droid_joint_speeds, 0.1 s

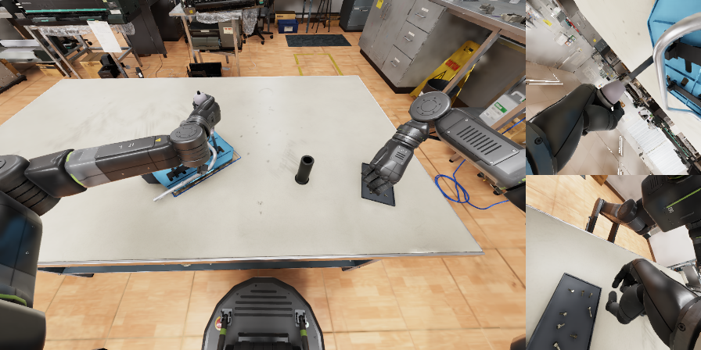R joints 80 58 -68 84 117 -107 -122, 441 -315 812, 7 16 -98, -86 51 3, 0, tips 17 36 106, 19 58 108, 7 43 74, -10 40 66, -21 39 59. L joints 87 44 -87 113 -3 -75 -4, 639 214 935, 73 68 -8, -66 74 14, 0, tips 36 -62 104, 20 -35 71, 6 -34 71, -9 -30 68, -21 -28 67. Torso joints 180. Base. Camera 158 0 1251, 59 1 -81, 1 -100 0

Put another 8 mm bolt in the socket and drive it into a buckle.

[0.16, -0.03, -0.44, -0.29, -0.09, -0.01, -0.28, 1.00, 0.000, 0.000, 0.000, 0.000, 0.000, 0.000, 0.000, 0.000, 0.000, 0.000, 0.000, 0.000, 0.000, 0.000, 0.000, 0.01, 0.00, 0.00, 0.01, 0.01, 0.00, 0.00, 1.00, 0.000, 0.000, 0.000, 0.000, 0.000, 0.000, 0.000, 0.000, 0.000, 0.000, 0.000, 0.000, 0.000, 0.000, 0.000, -0.003, 0.000, 0.000, 0.00]
